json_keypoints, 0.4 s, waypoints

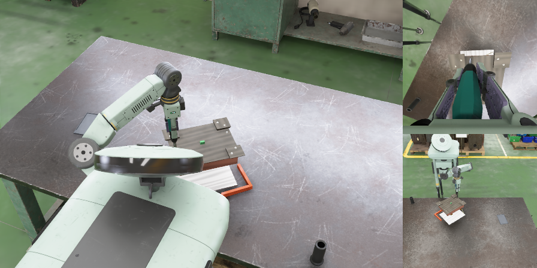R 604 174 317, 1 -1 -100, 81 59 0, 27. Base. Camera -468 -399 1448, 67 29 -69, 39 -92 -1
{"arm": {"points": [603.1, 175.8, 437.3, 584.9, 160.6, 317.4, 622.7, 188.1, 317.3]}, "base": [0.0, 0.0, 0.000]}

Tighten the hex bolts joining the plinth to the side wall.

{"arm": {"points": [607.3, 174.1, 434.3, 598.8, 167.1, 314.4, 615.0, 178.8, 314.2]}}
